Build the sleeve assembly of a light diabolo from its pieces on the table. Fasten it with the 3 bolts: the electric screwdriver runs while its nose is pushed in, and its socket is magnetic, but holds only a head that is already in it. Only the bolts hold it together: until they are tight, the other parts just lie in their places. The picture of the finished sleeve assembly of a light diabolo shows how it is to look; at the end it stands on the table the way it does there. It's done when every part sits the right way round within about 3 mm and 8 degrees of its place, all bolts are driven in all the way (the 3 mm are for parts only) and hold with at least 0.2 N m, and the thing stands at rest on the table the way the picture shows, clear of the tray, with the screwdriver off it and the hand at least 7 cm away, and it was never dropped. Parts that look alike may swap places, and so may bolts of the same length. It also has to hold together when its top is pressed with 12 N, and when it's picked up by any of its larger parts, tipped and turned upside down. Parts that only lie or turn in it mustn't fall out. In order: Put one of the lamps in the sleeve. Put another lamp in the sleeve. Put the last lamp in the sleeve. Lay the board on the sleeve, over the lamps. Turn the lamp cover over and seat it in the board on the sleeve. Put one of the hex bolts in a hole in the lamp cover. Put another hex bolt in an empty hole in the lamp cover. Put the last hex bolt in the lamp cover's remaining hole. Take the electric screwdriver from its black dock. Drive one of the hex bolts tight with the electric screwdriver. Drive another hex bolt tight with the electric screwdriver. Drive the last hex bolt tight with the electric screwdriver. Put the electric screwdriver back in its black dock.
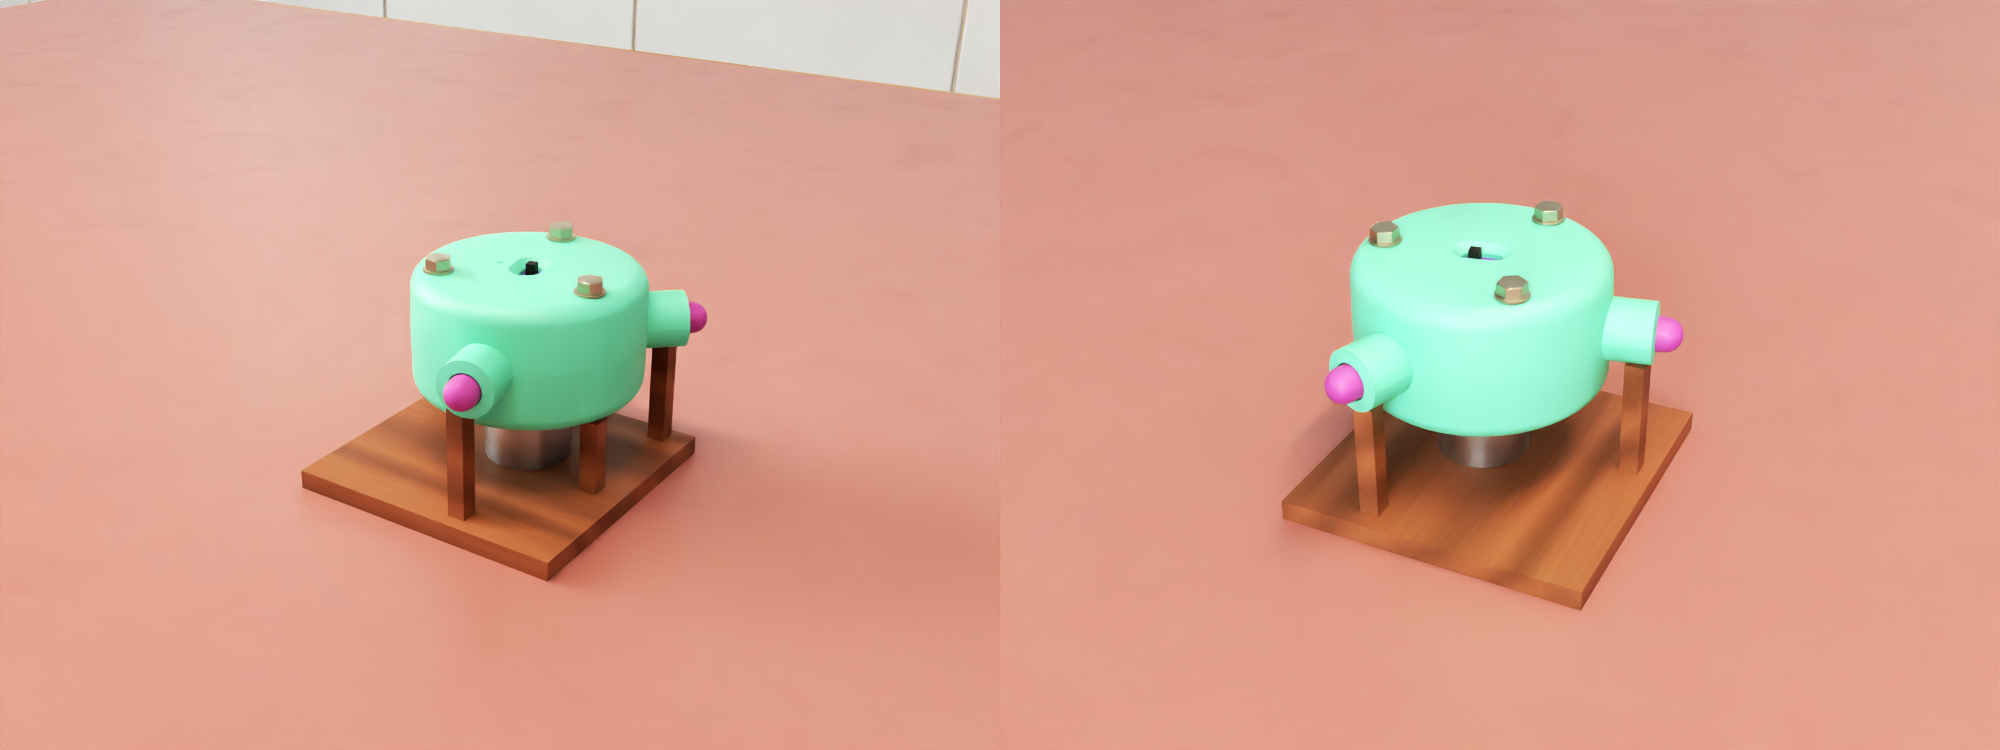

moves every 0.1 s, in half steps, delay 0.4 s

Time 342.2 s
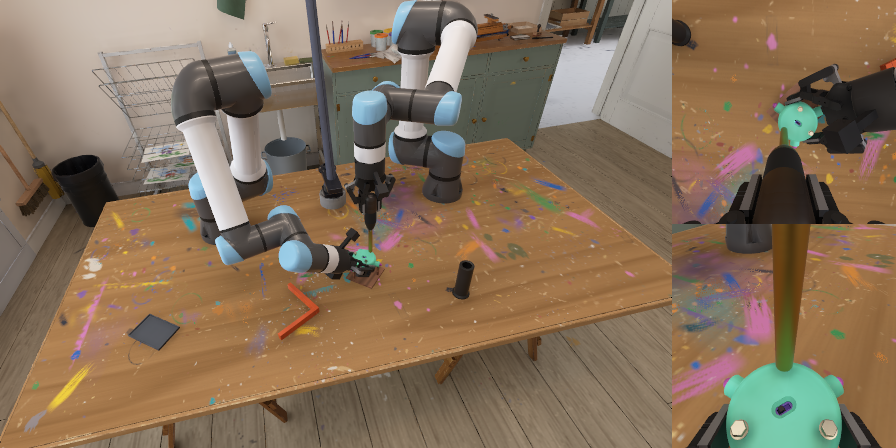C539 R509700451561561551565500424070 L514653455501600503404501473034

hold
hold
hold
hold
hold
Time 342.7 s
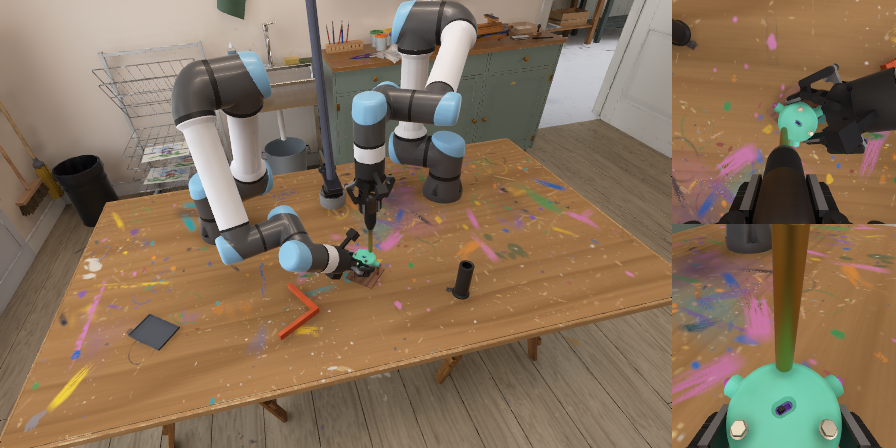C539 R509700451561561551565500424070 L514653455501600503404501473034

L500512500
hold
hold
hold
hold
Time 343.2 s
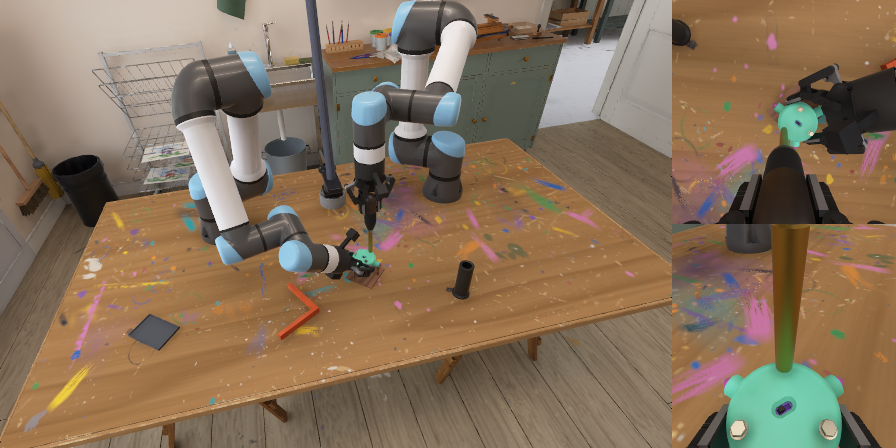C539 R509700451561561551565500424070 L514653455501600503404501473034

hold
L502512500
hold
hold
hold
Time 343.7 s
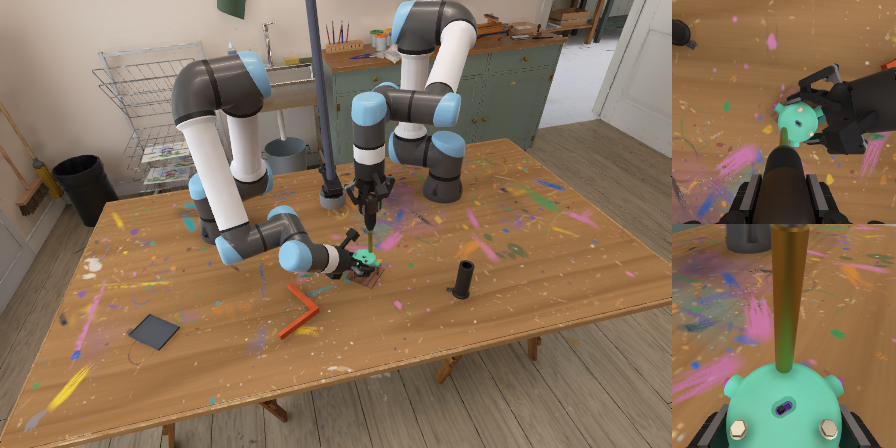C539 R509700451561561551564499424070 L514654455501600503404502473034

hold
hold
L500512500
hold
hold
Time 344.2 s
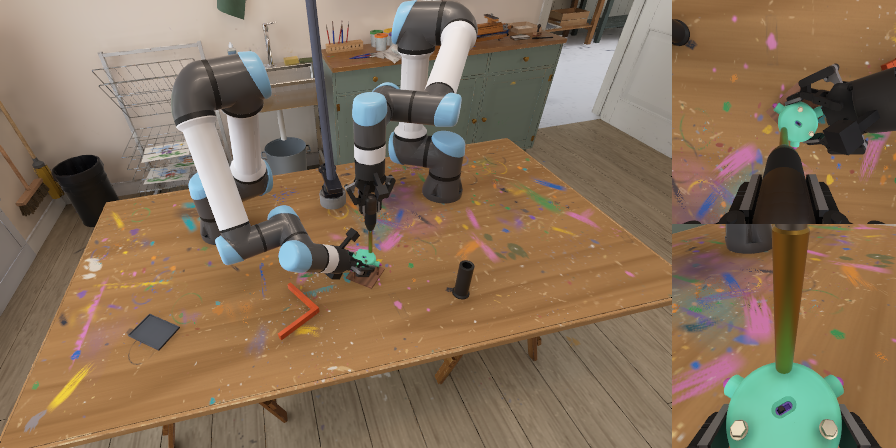C539 R509700451561561551564500424070 L514654455500600503404501473034

hold
hold
hold
hold
hold
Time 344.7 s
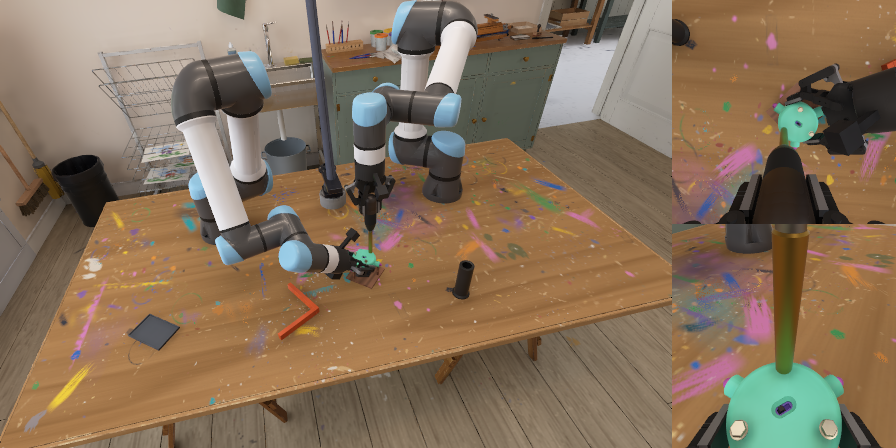C539 R509700451561561551564499424070 L514654455501600503404501473034

hold
hold
hold
L500506500
L500500500
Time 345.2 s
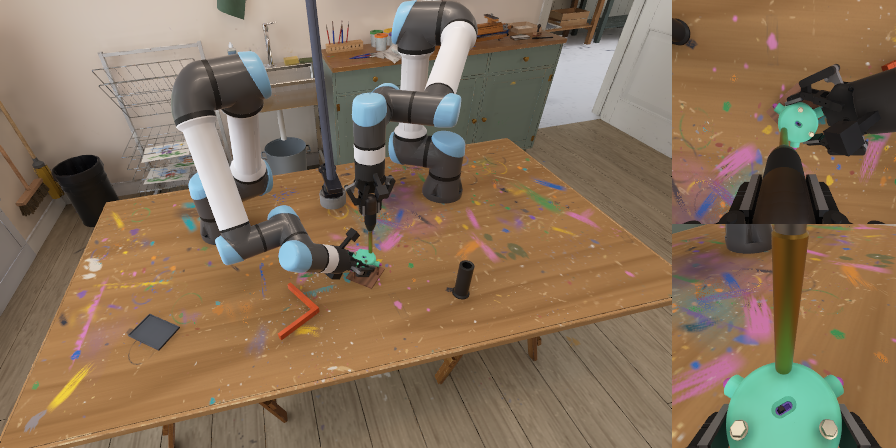C539 R509700451561561551564499424070 L514654455501600503404501473034

L500492502
L500484500
L499474496
L494470484
L490480473
L486492466500500500500
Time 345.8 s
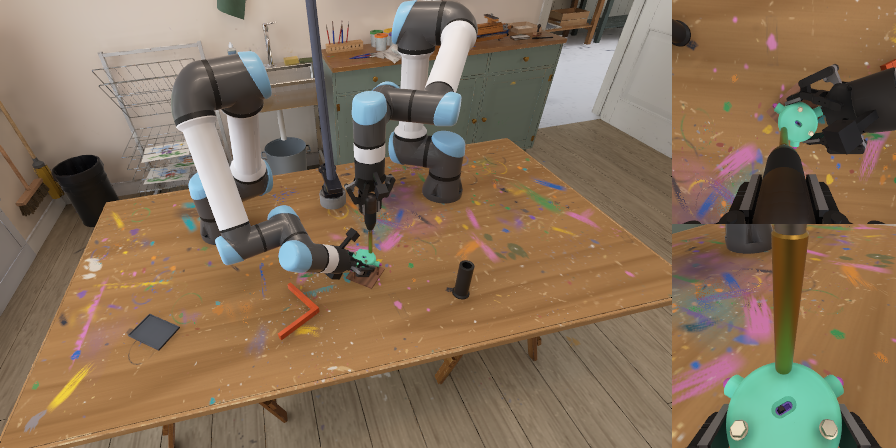C539 R509700451561561551565499424070 L514653455501600502404501473034

L483498461
L486500466498502501500
L493500478
L497498489
hold
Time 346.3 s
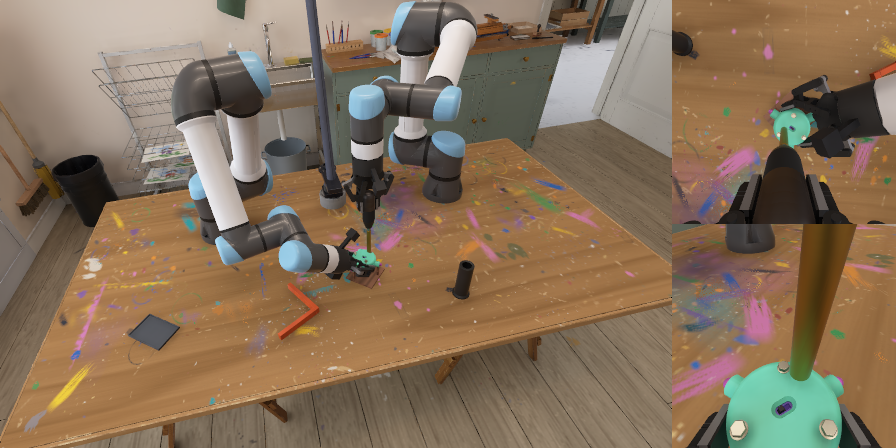C539 R509700451561561551565499424070 L512648450501600502404501473034

hold
hold
hold
hold
hold
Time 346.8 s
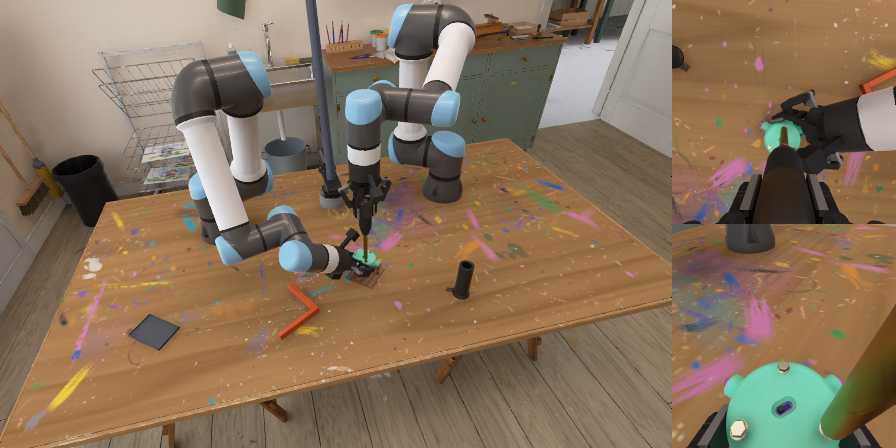C539 R509700451561561551565499424070 L510649444500600501403500474034

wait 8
L500500500
L502502500
L502504500
L502506500498498500500
L502506500
L502504500
L502502500500500502500
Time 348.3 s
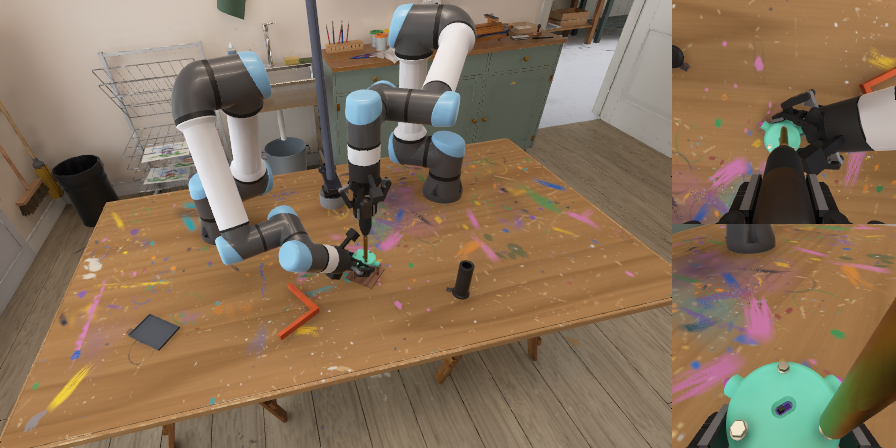C539 R509700451561561551565499424070 L510649444500600501403501474034

hold
hold
hold
hold
hold
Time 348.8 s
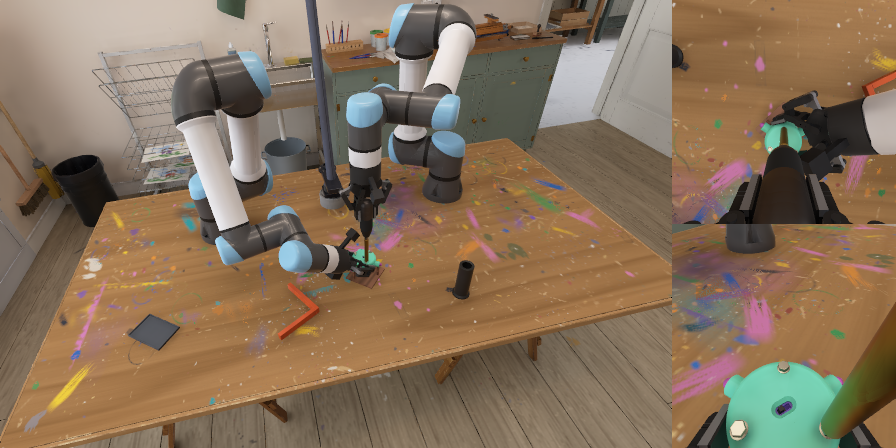C539 R509700451561561551565499424070 L510651445500600500404500473034

L500504500
L500510500
L500514500
L500512500
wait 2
L500508500
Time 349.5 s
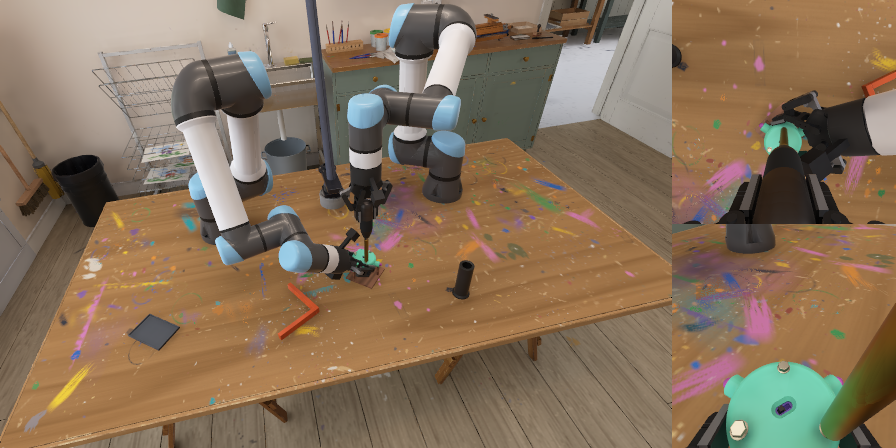C539 R509700451561561551565500424070 L510651445500600500404500473034

L500510500
hold
L502508500
L502510500
hold
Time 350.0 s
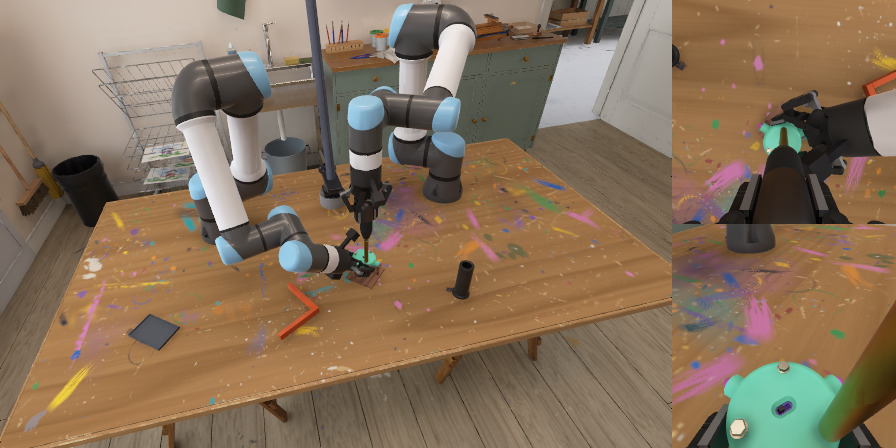C539 R509700451561561551565500424070 L510652445499600500404500473034

L500510500
L500510500
L500512500
hold
hold
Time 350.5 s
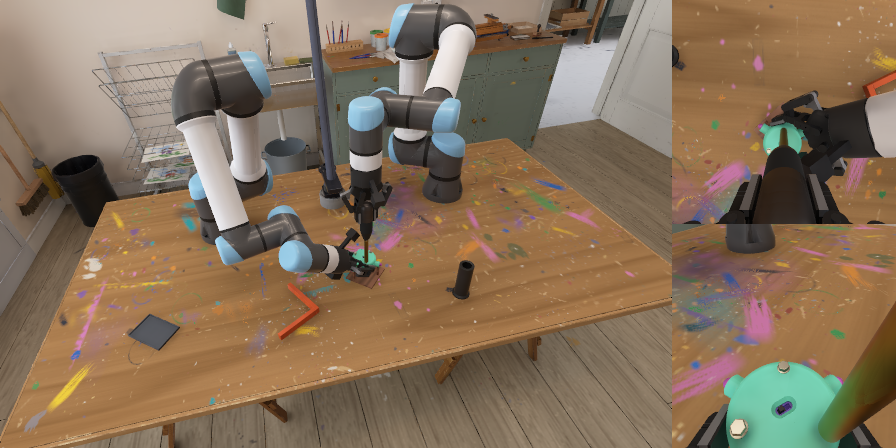C539 R509700451561561551565500424070 L510653445499600500404499473034

hold
hold
hold
hold
hold
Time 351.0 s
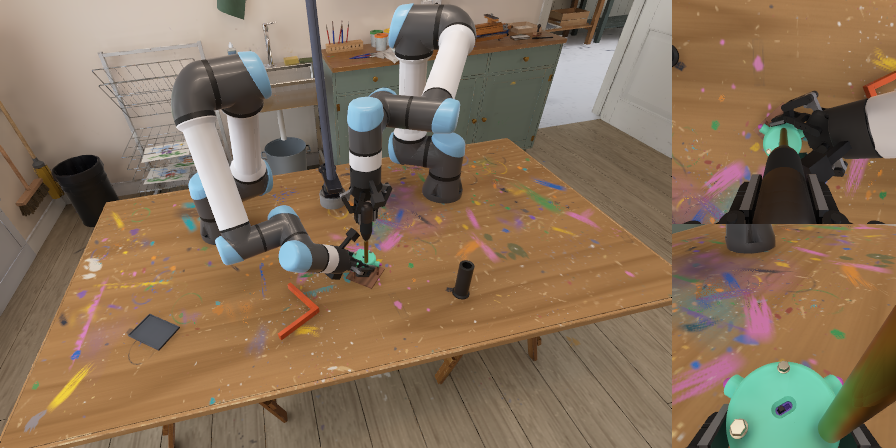C539 R509700451561561551565500424070 L510653444500600500404500473034

hold
hold
L502510500
hold
L500512502
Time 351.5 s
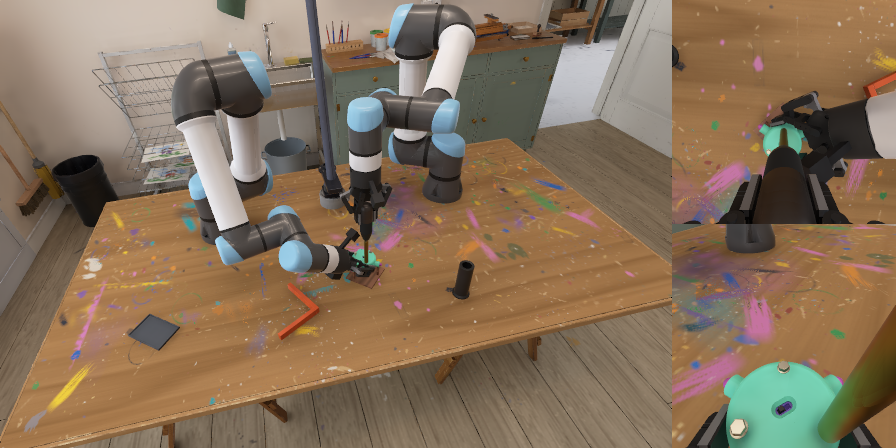C539 R509700451561561551565500424070 L510653444500600500404500473034

hold
hold
hold
hold
L502512500
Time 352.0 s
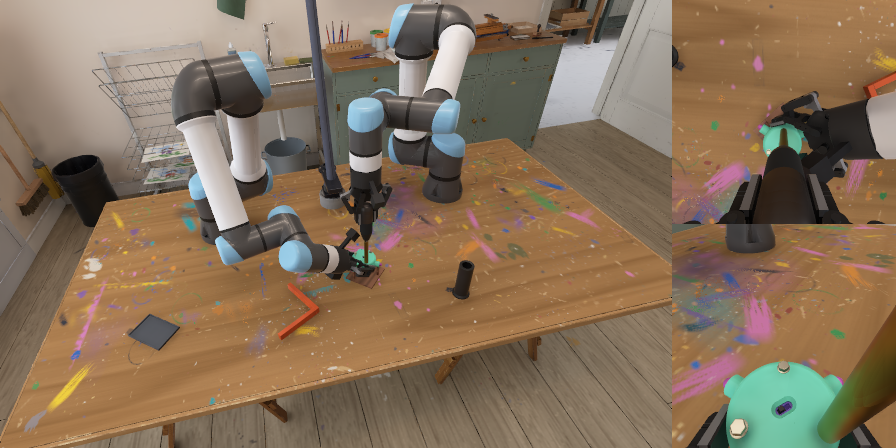C539 R509700451561561551565500424070 L510653444500600500404500473034

hold
hold
hold
L500512502
hold
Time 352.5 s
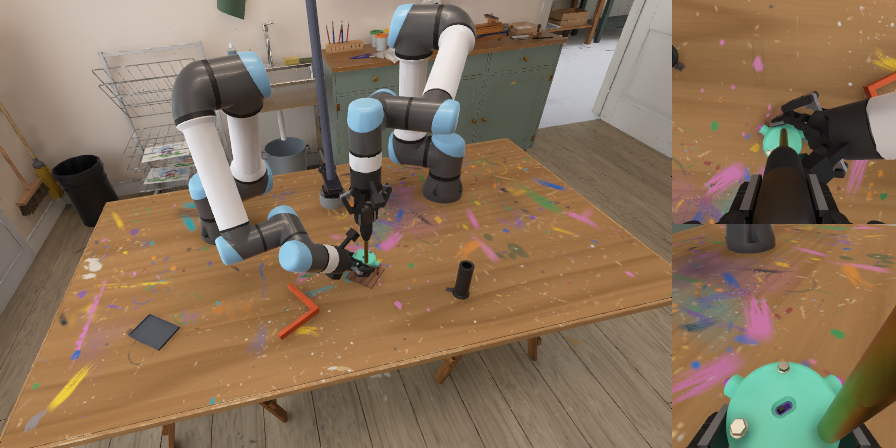C539 R509700451561561551565500424070 L510654444500600500404500473034

hold
hold
L502512500
hold
hold
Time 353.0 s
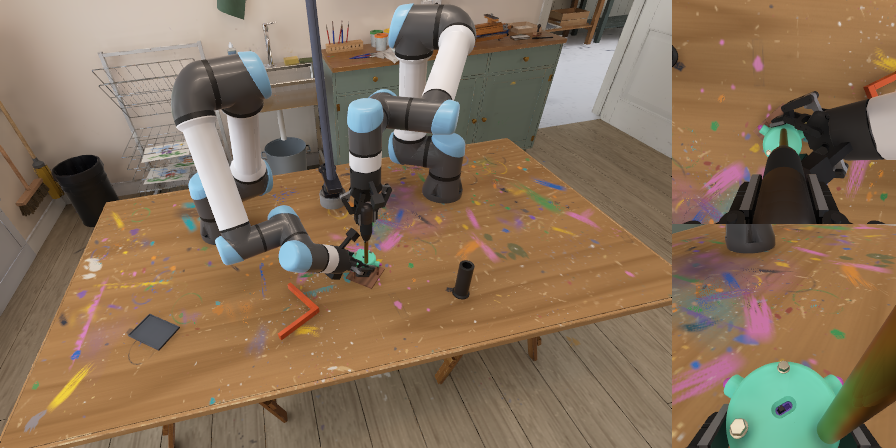C539 R509700451561561551565500424070 L510654444500600500404500473034

L500512502
hold
hold
L502512500
hold
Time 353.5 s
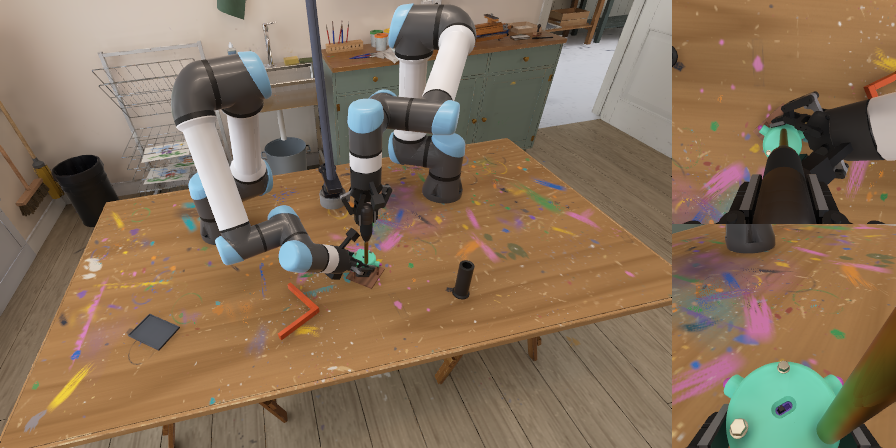C539 R509700451561561551565500424070 L510654444500600500404500473034

hold
hold
hold
hold
hold
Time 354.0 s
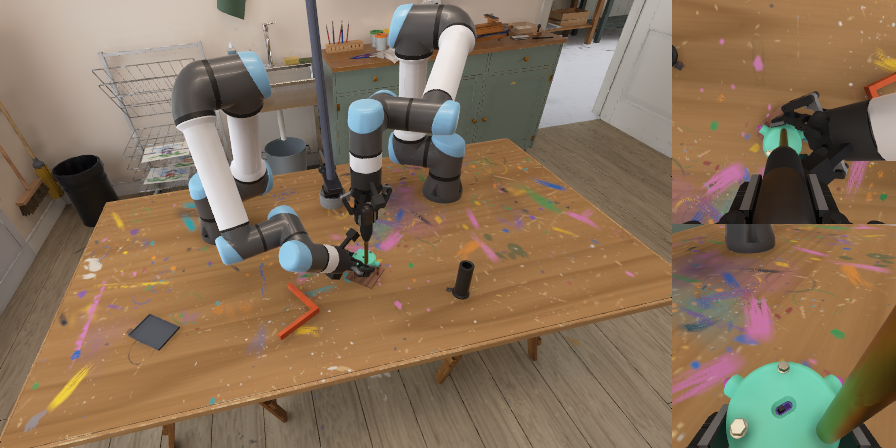C539 R509700451561561551565500424070 L510654444499600500404499473034

hold
L500510502
L500508500
L500500500
L502490500
L499482504
L497474505
L486474515500500498500
L478482523500500498500
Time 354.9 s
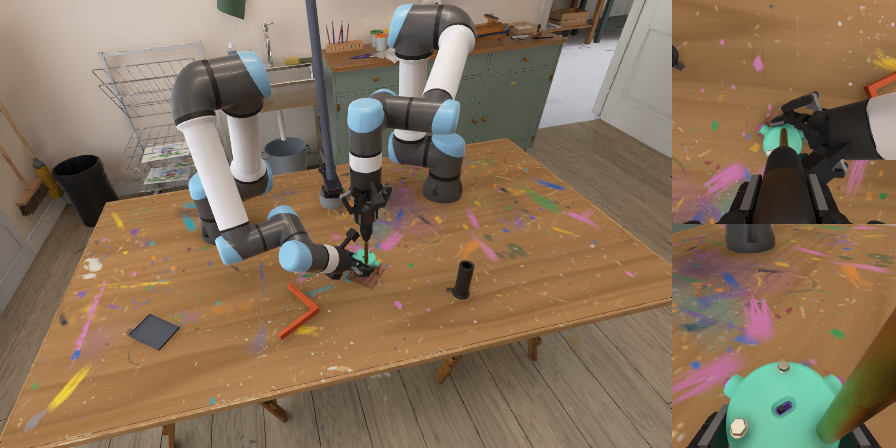C539 R509700451561561551565500424070 L510653444500600500404500473034

L470494530502500499500
L468498531
L475502525
L484500515
L495500505
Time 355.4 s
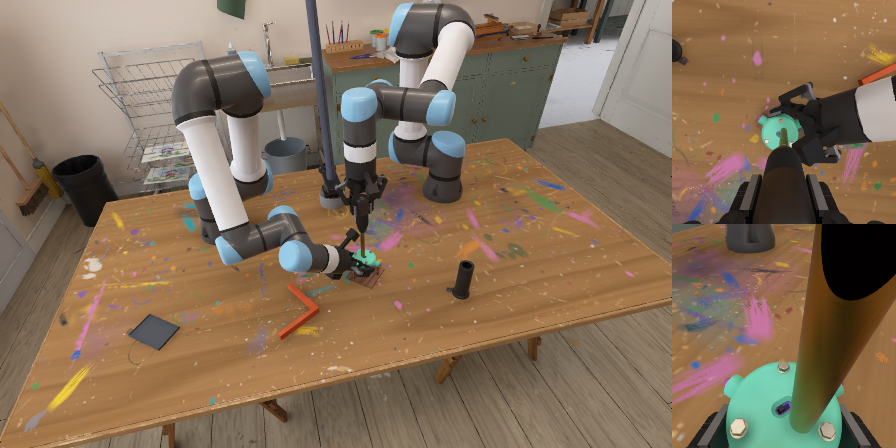C539 R509700451561561551565500424070 L507649448501600500404501473034

hold
L500498500
L500498500500500498500
hold
hold
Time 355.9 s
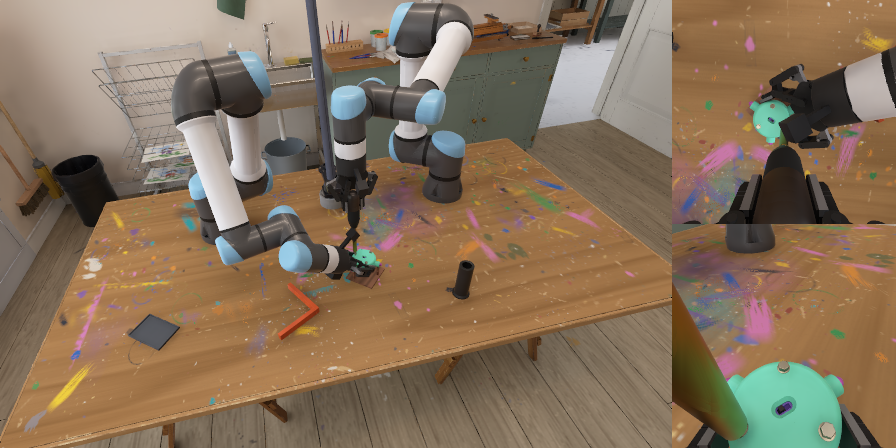C539 R509700451561561551565500424070 L502649453501600501404501473034

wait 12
L500500500500500502500
L502504500
L502504500500500502500
L502504499500500502500
hold
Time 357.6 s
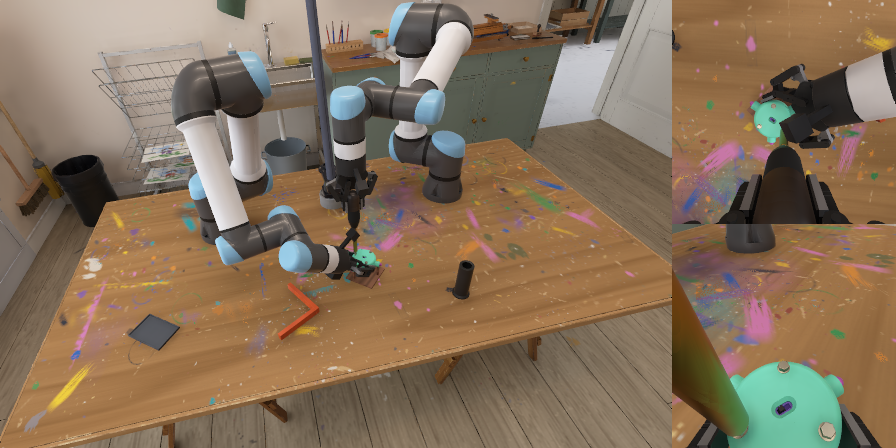C539 R509700451561561551565500424070 L502649453501600501404502473034

hold
hold
hold
hold
hold
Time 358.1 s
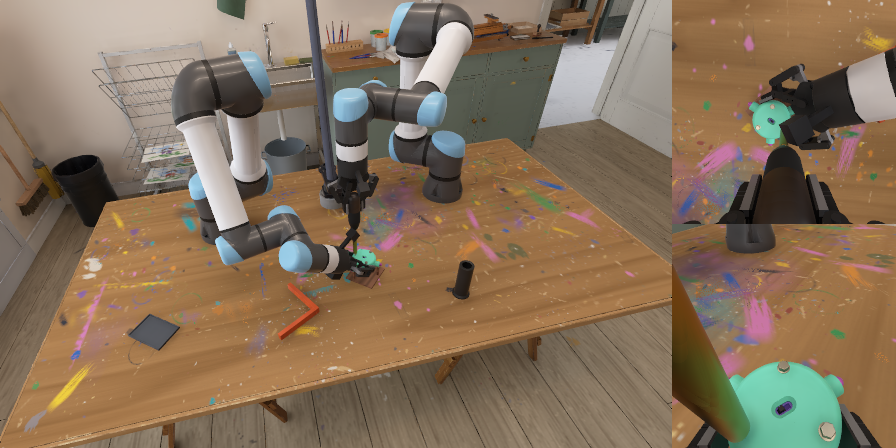C539 R509700451561561551565500424070 L503650453500600501404500473034

L500504500
L500508500
L500512500
L500514500
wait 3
L500510500
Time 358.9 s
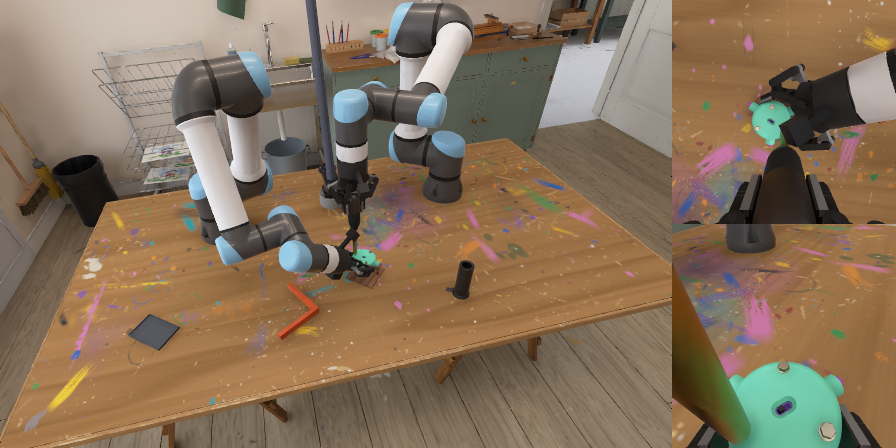C539 R509700451561561551565499424070 L503651452500600501404500473034

hold
L500510500
hold
L500510502
hold
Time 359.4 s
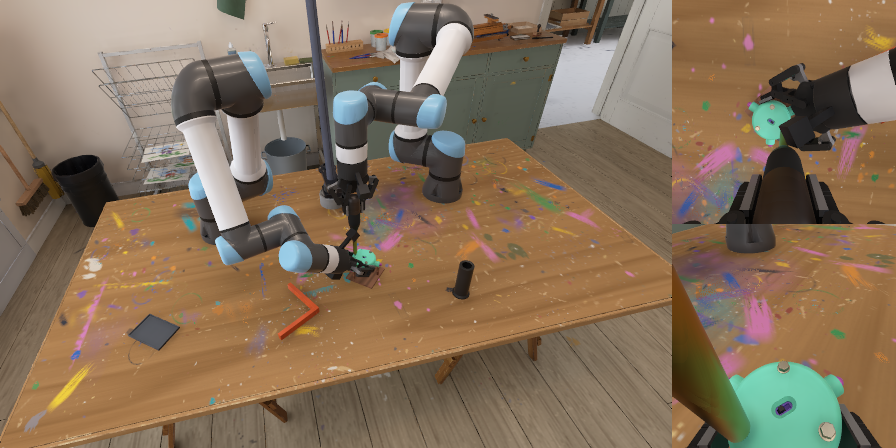C539 R509700451561561551565499424070 L503652452500600501404500473034

L500510500
L500510500
hold
L500510502
L500512502
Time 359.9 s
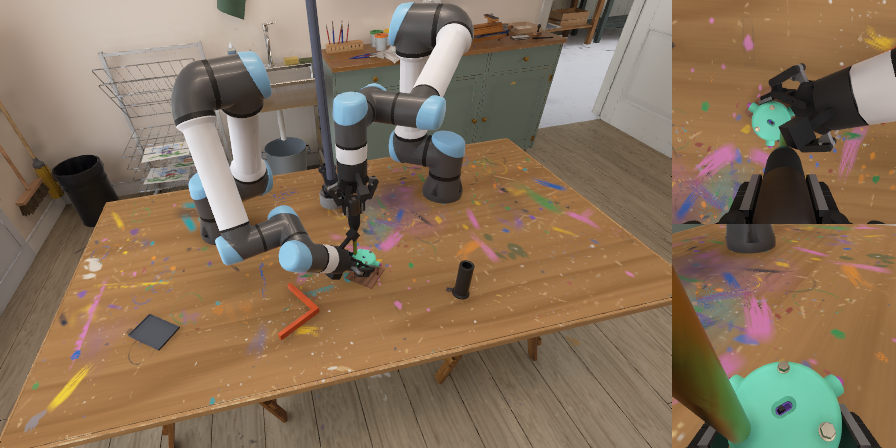C539 R509700451561561551565499424070 L503653453500600501404500473034

hold
hold
hold
hold
hold
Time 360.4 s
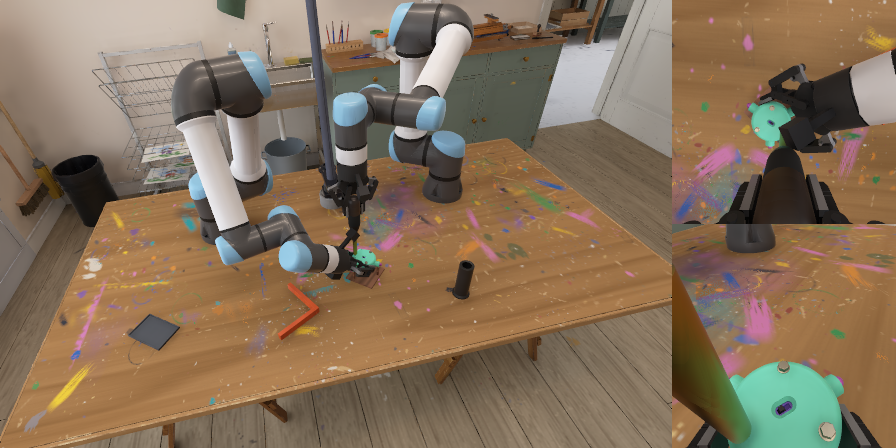C539 R509700451561561551565499424070 L502653452500600501404500473034

L501510502
hold
L502512500
hold
L500512502
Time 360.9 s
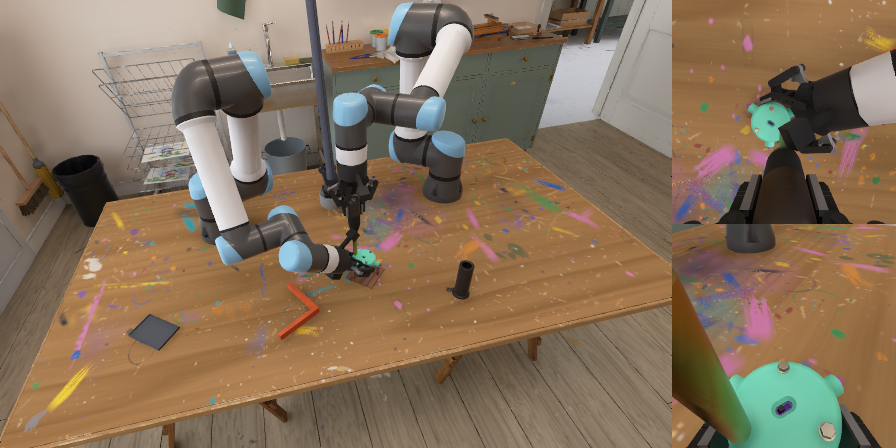C539 R509700451561561551565499424070 L502653452500600500404500473033

hold
hold
hold
L501512502
hold
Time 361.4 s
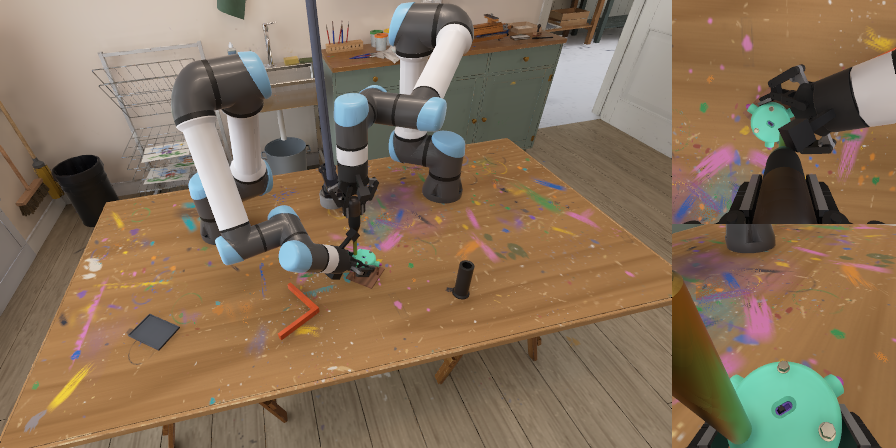C539 R509700451561561551565499424070 L503653452500600500404500473033

hold
L500512502
hold
hold
L501512502
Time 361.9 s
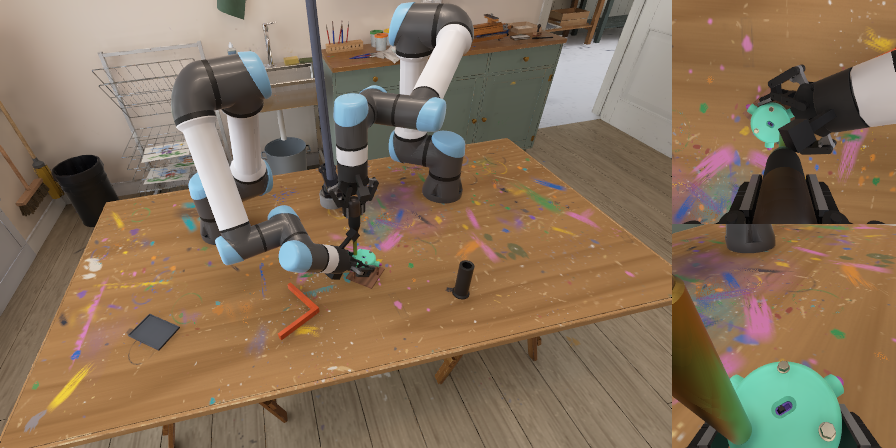C539 R509700451561561551565500424070 L503654452500600500404500473033

hold
L500512502
L500512502
hold
hold
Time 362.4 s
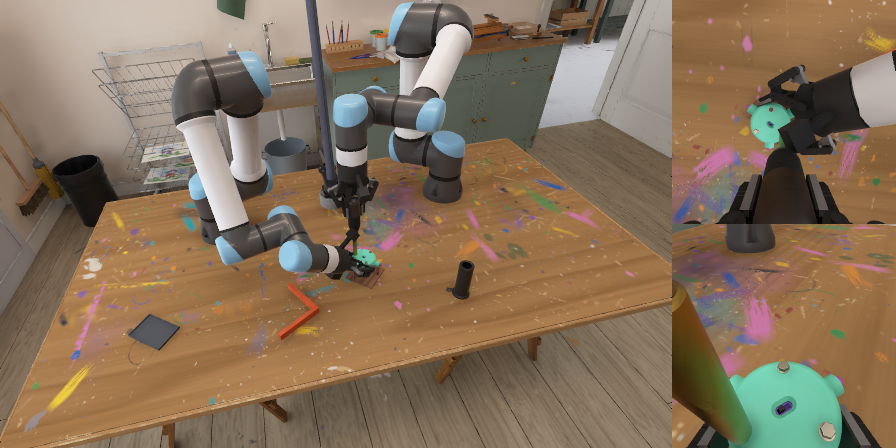C539 R509700451561561551565500424070 L503654452500600500404500473033

hold
L500512502
hold
L501512502
hold
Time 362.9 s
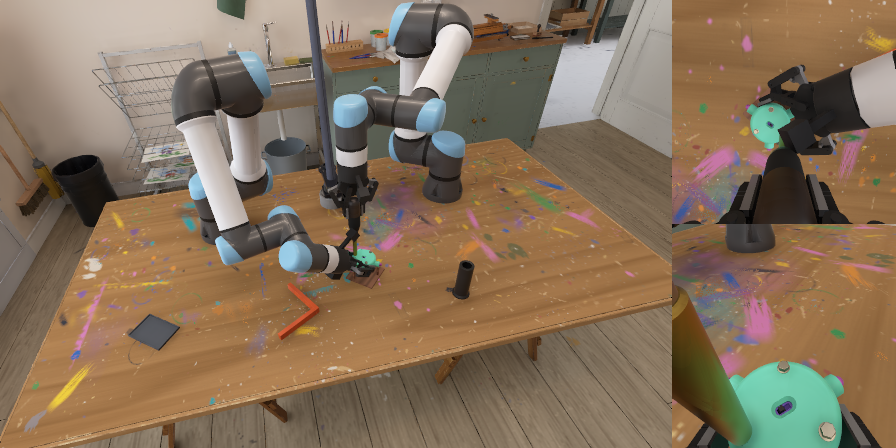C539 R509700451561561551565500424070 L503654452500600500404500473033

hold
hold
hold
hold
hold
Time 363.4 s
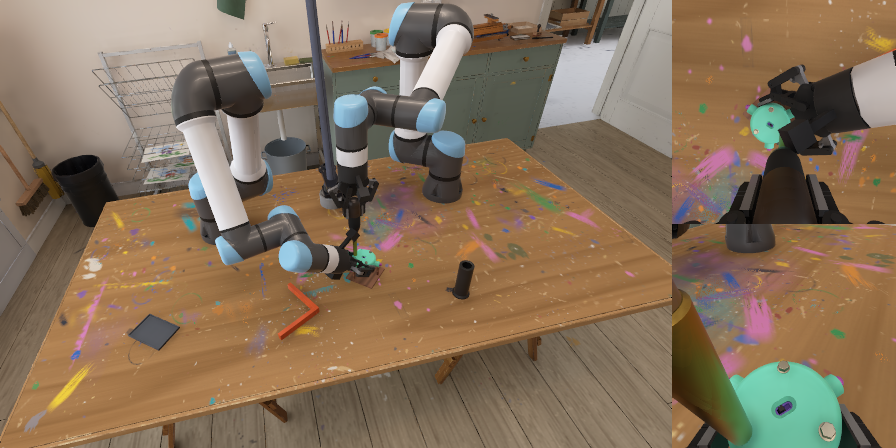C539 R509700451561561551565500424070 L503654452500600500404500473033

L500510502
L500506502
L500498502
L500490502
L501480502
L505464503
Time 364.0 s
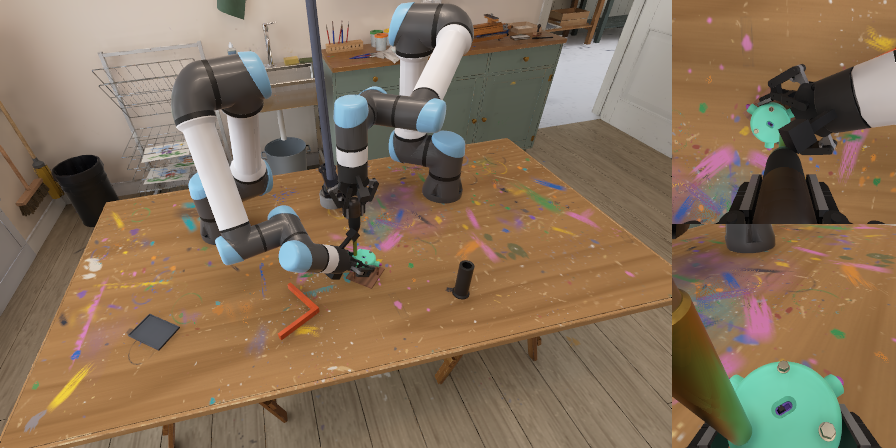C539 R509700451561561551565500424070 L503654452500600500404500473034

L516450504
L528450503
L538450505502500499500
L543456509
L533468506
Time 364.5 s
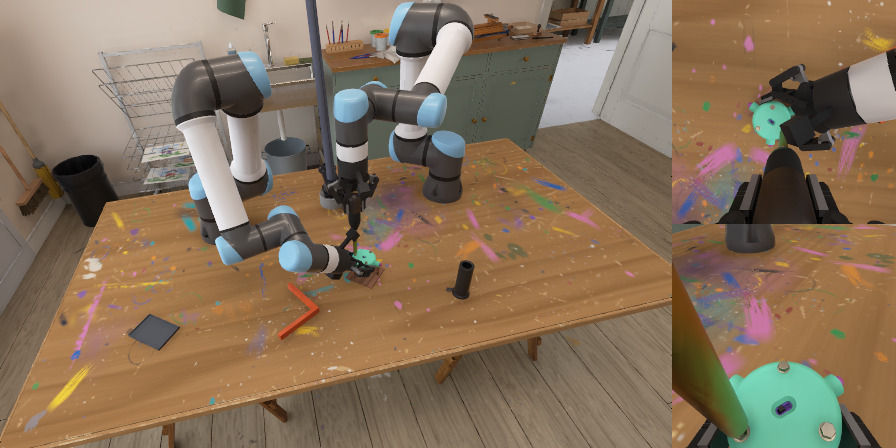C539 R509700451561561551564500424070 L503650453500600500404500473034

L521480505
L510492502
hold
hold
L500498500
